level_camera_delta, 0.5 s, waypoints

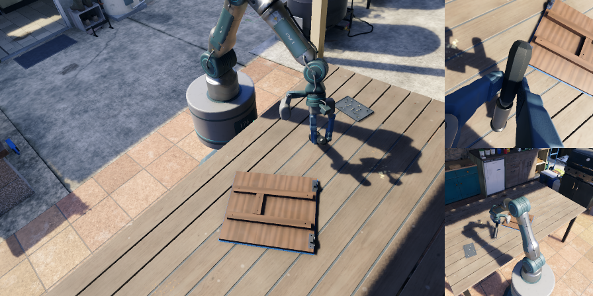R 209 882 831, -3 91 -41, -100 0 6, 29. Base. Camera 1770, -11 72 69, 99 15 0

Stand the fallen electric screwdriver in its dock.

R501462587443530512490 B500500500
